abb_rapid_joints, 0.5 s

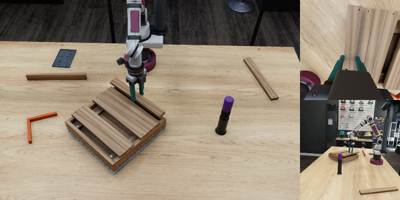R joints -2 23 116 -12 48 -60, 353 16 122, 1 1 -100, 76 -65 0, 37. Camera 1241 123 1080, -67 -4 -74, -5 100 -1
MoveAbsJ [-2.2,22.7,116.0,-11.6,47.6,-59.7], vmax, fine, tool0;
g_MoveTo 37.2;

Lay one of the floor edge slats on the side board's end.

MoveAbsJ [-2.3,24.1,116.2,-11.1,45.8,-59.1], vmax, fine, tool0;
g_MoveTo 27.2;
